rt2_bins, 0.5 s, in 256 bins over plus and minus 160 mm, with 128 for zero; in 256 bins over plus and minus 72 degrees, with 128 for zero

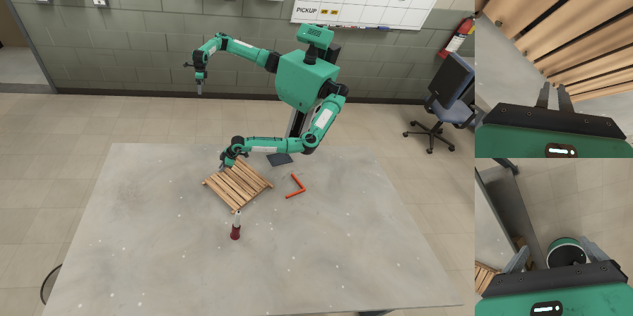R 558 -442 252, -1 0 -100, -69 -73 0, 106. L 799 44 54, 31 -24 -92, 65 76 2, 18. Base. Camera 1427 716 1127, -51 -46 -73, -72 69 8

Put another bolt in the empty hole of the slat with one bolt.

0 128 128 128 128 128 128 9 99 122 143 129 138 114 213 128 128 128
